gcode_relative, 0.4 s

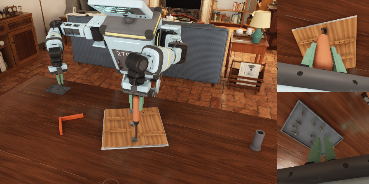R 335 -423 52, 4 4 -100, -79 61 0, 9. L 673 251 217, 0 -1 -100, 0 -100 1, 32. Base. Camera 1484 552 784, -82 -29 -50, -34 94 1

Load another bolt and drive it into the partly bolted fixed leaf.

T1 G91 G1 X-0.6 Y-1.9 Z-6.2 A0.0 B0.1 C-1.2 S9.6
T2 G91 G1 X0.3 Y0.1 Z-0.5 A0.0 B0.0 C0.0 S0.4
